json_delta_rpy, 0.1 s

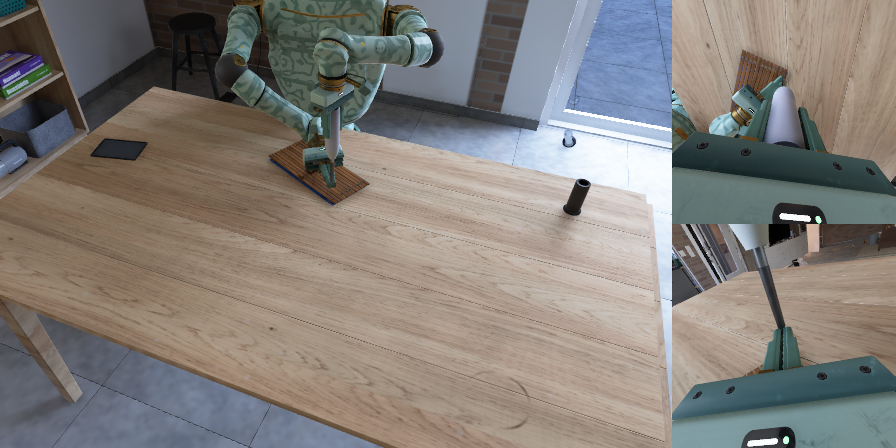R 586 103 64, 89 40 -21, 41 -91 0, 2. L 597 109 245, 0 0 -100, 88 -47 0, 36. Base. Camera 1688 298 948, -72 -12 -68, -17 99 1

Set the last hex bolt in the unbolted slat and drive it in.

{"right": {"position": {"x": 0.4, "y": 0.0, "z": -0.5}, "grip": 0.00}, "left": {"grip": 0.24}}
